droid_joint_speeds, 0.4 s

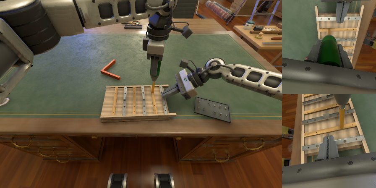R joints 64 52 -81 95 -60 53 -70, 442 -104 62, -4 76 -65, 100 5 0, 2. L joints 97 0 -92 67 -83 91 -35, 479 -53 176, 1 -1 -100, -98 21 -1, 38. Torso joints 346. Base. Head 0 50. Camera 117 0 455, 64 0 -77, 0 -100 0

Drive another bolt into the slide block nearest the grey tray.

[0.00, 0.00, 0.00, 0.00, 0.00, 0.00, 0.00, 1.00, 0.06, 0.00, 0.03, 0.00, 0.04, 0.05, 0.00, 1.00, 0.000, 0.000, 0.000, 0.000, 0.00, 0.00]
